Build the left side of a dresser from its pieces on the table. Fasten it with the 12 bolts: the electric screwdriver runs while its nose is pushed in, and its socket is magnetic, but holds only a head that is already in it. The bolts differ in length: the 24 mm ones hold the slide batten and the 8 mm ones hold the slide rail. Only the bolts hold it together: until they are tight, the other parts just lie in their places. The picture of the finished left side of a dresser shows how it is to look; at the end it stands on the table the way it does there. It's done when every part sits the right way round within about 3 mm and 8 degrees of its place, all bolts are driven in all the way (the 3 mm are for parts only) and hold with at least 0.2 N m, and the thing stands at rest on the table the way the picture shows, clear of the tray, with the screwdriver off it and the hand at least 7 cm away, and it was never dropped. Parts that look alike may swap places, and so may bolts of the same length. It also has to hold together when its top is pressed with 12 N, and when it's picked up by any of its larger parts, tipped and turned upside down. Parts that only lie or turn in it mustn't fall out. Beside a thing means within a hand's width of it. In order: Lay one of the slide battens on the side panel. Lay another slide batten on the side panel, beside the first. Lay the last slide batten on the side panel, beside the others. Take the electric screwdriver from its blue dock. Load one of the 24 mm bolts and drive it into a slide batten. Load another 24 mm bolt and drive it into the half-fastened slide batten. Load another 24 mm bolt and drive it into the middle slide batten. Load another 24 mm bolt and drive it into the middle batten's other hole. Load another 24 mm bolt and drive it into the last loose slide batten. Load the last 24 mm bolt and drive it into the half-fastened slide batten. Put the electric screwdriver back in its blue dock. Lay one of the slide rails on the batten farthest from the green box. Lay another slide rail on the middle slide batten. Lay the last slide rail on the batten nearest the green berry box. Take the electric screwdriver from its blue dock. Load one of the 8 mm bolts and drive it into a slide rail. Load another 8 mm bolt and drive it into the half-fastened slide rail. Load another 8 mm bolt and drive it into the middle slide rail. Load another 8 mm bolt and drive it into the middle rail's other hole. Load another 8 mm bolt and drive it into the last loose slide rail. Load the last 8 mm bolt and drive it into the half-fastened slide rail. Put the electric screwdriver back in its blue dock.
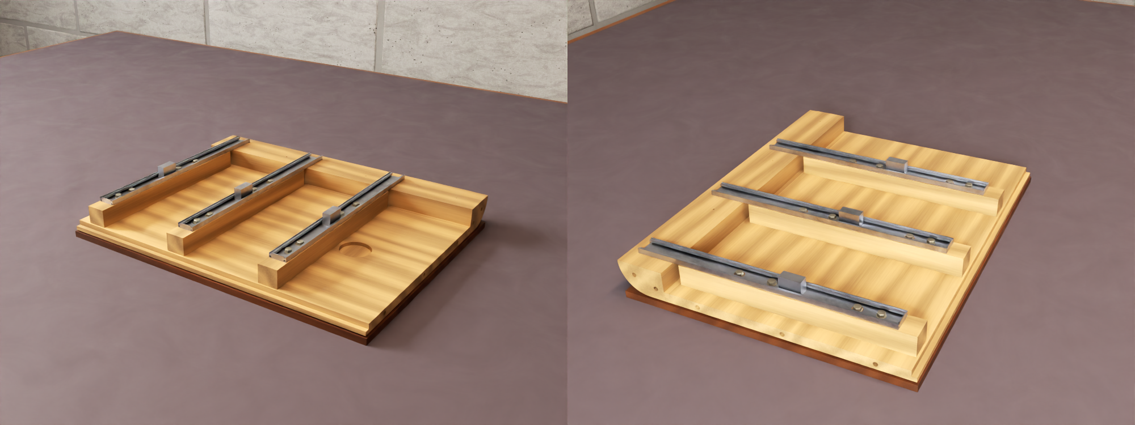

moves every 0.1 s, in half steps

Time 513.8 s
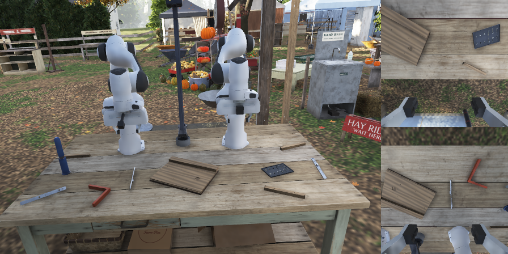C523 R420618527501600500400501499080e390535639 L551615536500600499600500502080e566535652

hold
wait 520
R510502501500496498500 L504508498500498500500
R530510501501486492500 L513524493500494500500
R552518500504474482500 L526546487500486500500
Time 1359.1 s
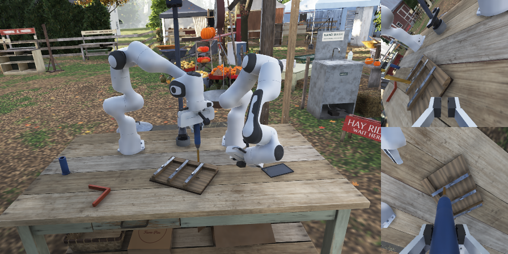C523 R500631551502600500414501449032e409542619 L548672551440546566573565521009e593559595

R467542486 L534508506449526520500
R485536494 L536510506449528520500
R496522498 L532508506451532521500
R500510500 L532510506452532519500
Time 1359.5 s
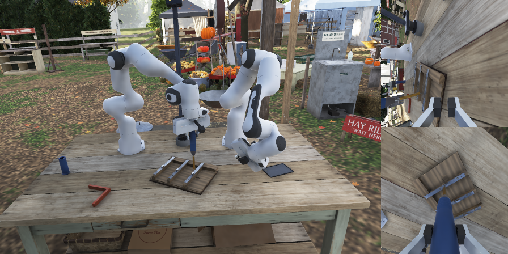C523 R496639549502600500414501449032e409542618 L555675552445560558561577479009e593554601

L530508505452534517500
L532508506454536517500
L530508505456538515500
L529508507456538513500
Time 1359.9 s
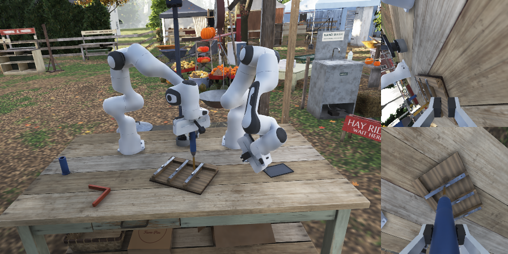C523 R496640549502600500414501449032e409543617 L562676553451572549539569439009e591549607

L529508507456540513500
L530510505456542511500e495484528
L530510505459542509500
L529508507459544509500
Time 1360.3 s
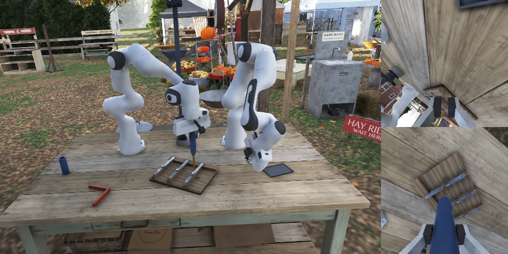C523 R496640549502600500414501449032e409543618 L568678555458582539510547412009e590546613

L531508508461546508500
L531508508461548506500
L533508508463548504500
L533508508464548502500
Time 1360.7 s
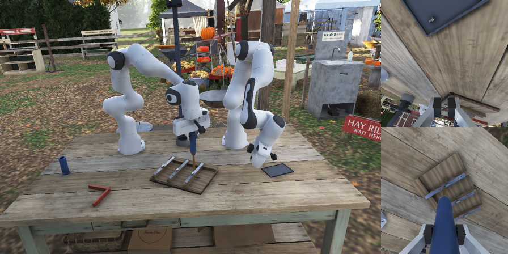C523 R496640549502600500414501449032e409543618 L575680556465590527475519405009e587543618

L533508508466550500500
L533508508466550498500
L535510508468550496500
L537512510468552494500
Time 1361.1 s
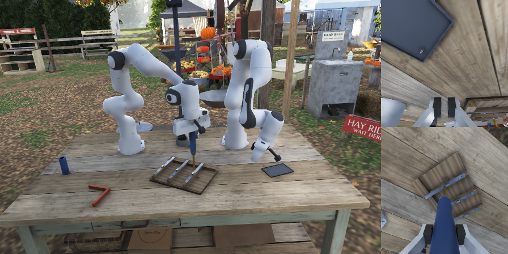C523 R496640549502600500414501449032e409543618 L582682558474595515441497419009e584541621

L537514510469552492500
L539516510471552491500
L541520513473552489500
L541524513477548489500
